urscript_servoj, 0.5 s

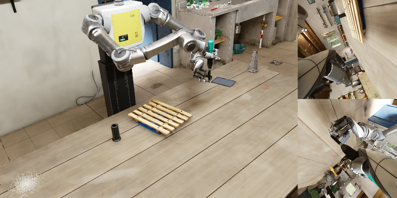R joints 70 19 -49 81 86 -48 -126, 745 195 328, 69 69 -24, -70 54 -47, 0, tips 25 83 119, 25 77 90, 6 49 77, -12 46 76. L joints 30 51 -56 103 -32 -16 10, 692 163 180, 96 4 -28, -5 100 -3, 0, tips 19 -44 122, 20 -57 123, 7 -49 68, -11 -47 60. Torso joints 746. Base. Camera 1603 -912 876, -71 50 -50, 61 79 -7
servoj([1.2196, 0.3325, -0.8608, 1.4199, 1.4982, -0.8358, -2.1913]) # right
rq_move(255) # right
set_thumb([0.025, 0.083, 0.119]) # right
set_index([0.025, 0.077, 0.090]) # right
set_middle([0.006, 0.049, 0.077]) # right
set_ring([-0.012, 0.046, 0.076]) # right
servoj([0.5218, 0.8970, -0.9711, 1.8053, -0.5581, -0.2818, 0.1821]) # left
rq_move(255) # left
set_thumb([0.019, -0.044, 0.122]) # left
set_index([0.020, -0.057, 0.123]) # left
set_middle([0.007, -0.049, 0.068]) # left
set_ring([-0.011, -0.047, 0.060]) # left
set_torso([0.746])
set_base([0.000, 0.000, 0.0000])

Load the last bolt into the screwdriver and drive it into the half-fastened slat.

servoj([1.2221, 0.3331, -0.8613, 1.4199, 1.4996, -0.8400, -2.1868]) # right
set_thumb([0.028, 0.096, 0.109]) # right
set_index([0.025, 0.075, 0.087]) # right
set_middle([0.006, 0.049, 0.074]) # right
set_ring([-0.012, 0.047, 0.073]) # right
servoj([0.5109, 0.8925, -0.9652, 1.8040, -0.5659, -0.2785, 0.1798]) # left
set_thumb([0.019, -0.043, 0.122]) # left
set_index([0.020, -0.058, 0.123]) # left
set_middle([0.007, -0.048, 0.068]) # left
